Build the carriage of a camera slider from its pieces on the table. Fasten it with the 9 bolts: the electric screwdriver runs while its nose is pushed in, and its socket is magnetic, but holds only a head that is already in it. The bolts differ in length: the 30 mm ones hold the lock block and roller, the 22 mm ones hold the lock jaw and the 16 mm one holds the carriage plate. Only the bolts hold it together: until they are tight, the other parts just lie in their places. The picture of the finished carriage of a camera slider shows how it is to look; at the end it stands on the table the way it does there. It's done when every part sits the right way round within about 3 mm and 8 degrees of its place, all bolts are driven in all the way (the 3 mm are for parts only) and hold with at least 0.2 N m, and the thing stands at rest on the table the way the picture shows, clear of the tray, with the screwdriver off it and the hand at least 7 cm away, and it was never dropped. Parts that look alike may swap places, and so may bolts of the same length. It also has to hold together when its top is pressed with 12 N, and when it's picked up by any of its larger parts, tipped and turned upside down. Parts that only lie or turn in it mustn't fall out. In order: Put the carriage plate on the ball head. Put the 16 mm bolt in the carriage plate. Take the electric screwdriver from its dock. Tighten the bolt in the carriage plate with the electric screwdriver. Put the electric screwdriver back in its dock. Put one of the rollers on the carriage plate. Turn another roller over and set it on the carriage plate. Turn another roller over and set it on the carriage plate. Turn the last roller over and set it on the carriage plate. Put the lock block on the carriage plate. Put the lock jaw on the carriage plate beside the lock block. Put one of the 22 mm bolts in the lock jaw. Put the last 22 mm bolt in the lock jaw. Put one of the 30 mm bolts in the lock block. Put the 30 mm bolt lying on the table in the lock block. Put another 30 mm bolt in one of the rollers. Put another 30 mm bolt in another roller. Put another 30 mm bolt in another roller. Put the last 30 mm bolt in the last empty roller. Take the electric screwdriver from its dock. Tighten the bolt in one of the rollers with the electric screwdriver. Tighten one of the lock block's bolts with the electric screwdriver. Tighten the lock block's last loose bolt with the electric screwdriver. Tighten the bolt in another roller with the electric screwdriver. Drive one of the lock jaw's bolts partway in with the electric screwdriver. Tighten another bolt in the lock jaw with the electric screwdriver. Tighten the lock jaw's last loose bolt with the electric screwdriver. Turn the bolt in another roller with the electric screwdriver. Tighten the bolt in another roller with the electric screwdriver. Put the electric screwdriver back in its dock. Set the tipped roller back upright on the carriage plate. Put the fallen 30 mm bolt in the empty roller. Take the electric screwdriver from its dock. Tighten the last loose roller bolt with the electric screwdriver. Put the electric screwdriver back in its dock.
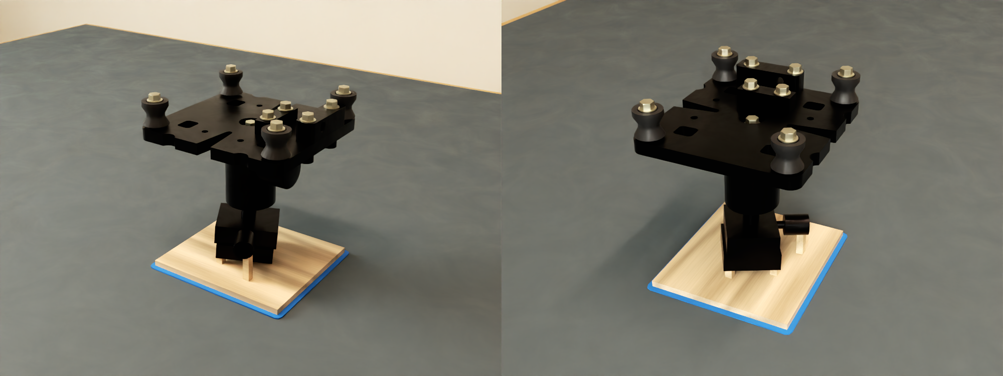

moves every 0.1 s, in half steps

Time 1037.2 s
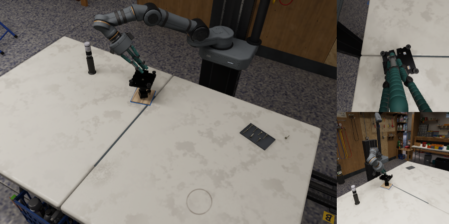C545 R475727557564575485516468407020e483667586

B501551500
B501557500
B501562500
B501566501
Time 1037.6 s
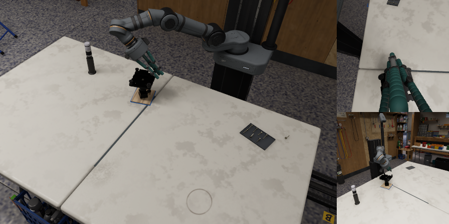C545 R497727546564575485517468407021e504667575

B501568501
B501568500
B501567500
B501564500
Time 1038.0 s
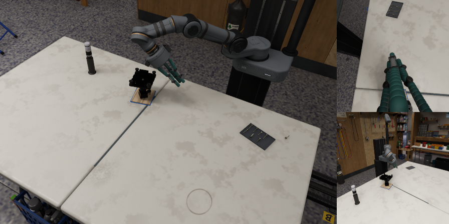C545 R523727532564575486517468407021e531667561

B501560500
B501554500
B501546500
B500538500
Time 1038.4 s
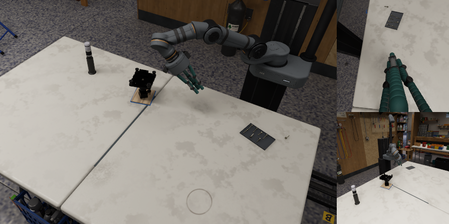C545 R544727521564575486517468407021e551667550

B500529500
B501519500
B500508500
hold
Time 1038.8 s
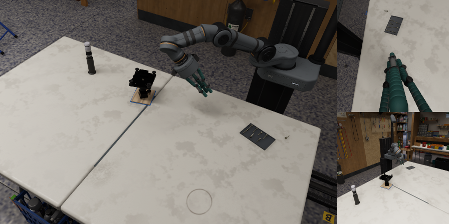C545 R552727516564575486517468407021e560667546

hold
hold
hold
hold
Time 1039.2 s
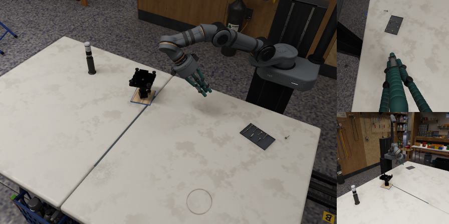C545 R551727517564575486517468407020e559667546

hold
hold
hold
hold
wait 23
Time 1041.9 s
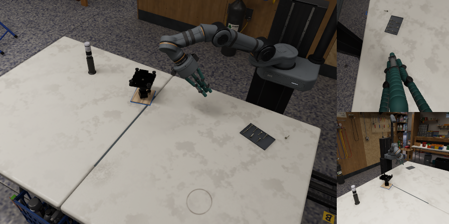C545 R552727517564575486517468407021e559667546

R511502497499496502500
R529504492497492508500
R551506483496486514500
R568508474495480518500
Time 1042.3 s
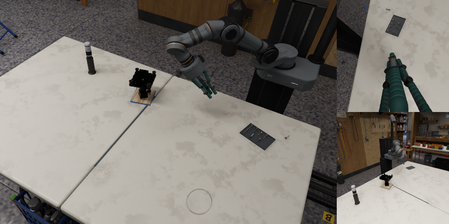C545 R559728514560579488526467409021e566658542

R579512472493476522503
R584516472492474524500
R587518474494472525500
R586520472494472525496
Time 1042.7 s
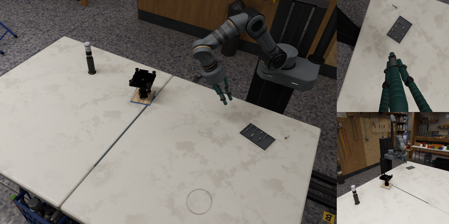C545 R577732508547588494548468418024e588643534

R585524471495470523500
R584530472498470522500
R584536472498472522500
R581542473499472521500
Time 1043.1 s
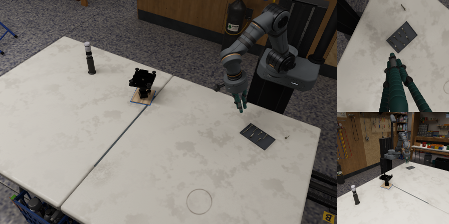C545 R596739502533594499569476432019e609635528

R580546475500472519500
R577552475500472519500
R579554476500472519500
R579554476500472519500
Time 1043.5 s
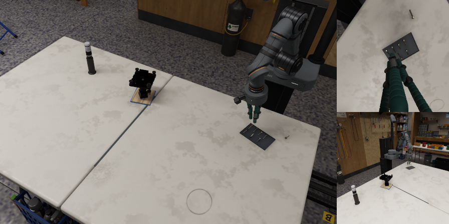C545 R613750496519598505584486448019e624633521

R570552478500474519500
R559548481499478516500
R542542486499486509500
R519538496500494504500
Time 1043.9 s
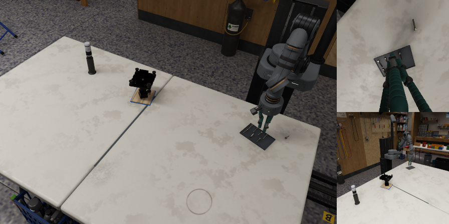C545 R624761493509599507592495460019e634636512

R504528500499498502500
R502512501
hold
hold
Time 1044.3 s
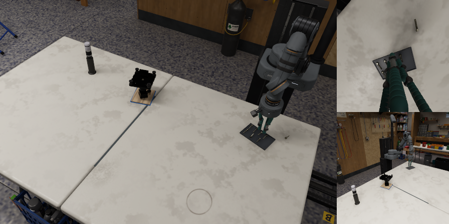C545 R624763493508599507592495461019e634637510

hold
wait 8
R500502500
R501512503
R502520504
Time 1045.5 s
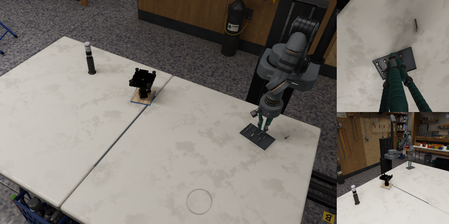C545 R624764493508599507592495461019e633638509

R502520501
R502516501
hold
hold
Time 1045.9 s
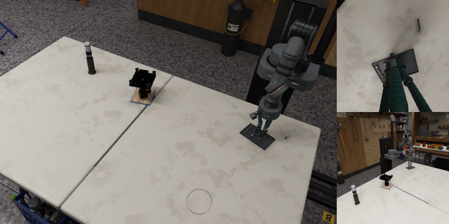C545 R625768493508599507592495461019e632640507

hold
R500500500500500500481
hold
hold
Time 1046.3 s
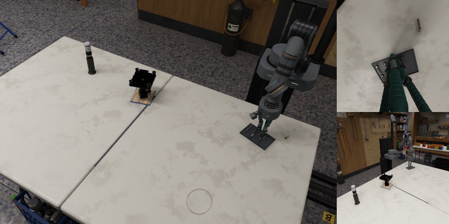C545 R625768493508599507592495460013e632640507

hold
hold
hold
hold
